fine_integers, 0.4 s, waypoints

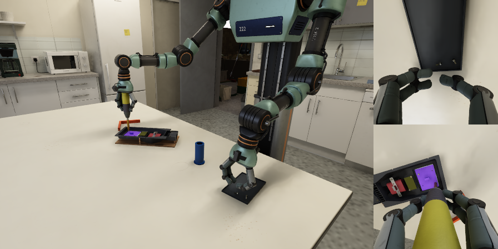R 573 -437 927, 1 -3 -100, 50 -87 3, 28, tips 0 -24 146, 12 21 146, -12 21 146. L 509 232 799, 15 -9 -98, 2 100 -9, 12, tips 0 15 130, 12 -14 130, -12 -14 131. Base. Camera 984 568 1221, -59 -73 -35, -78 63 0
57298,-43656,92663,30038,8057,-28,2803,0,-2432,14557,1151,2070,14591,-1151,2091,14590,50876,23186,79885,190,29848,-1360,1182,0,1514,12951,1151,-1360,13048,-1152,-1396,13078,0,0,0

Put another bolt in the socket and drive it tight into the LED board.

57241,-43603,92416,30032,8058,-11,1312,0,-44,13664,1152,47,13864,-1151,368,13973,50867,23202,79885,202,29855,-1362,1202,0,1523,12947,1152,-1370,13041,-1152,-1436,13074,-5,5,-3
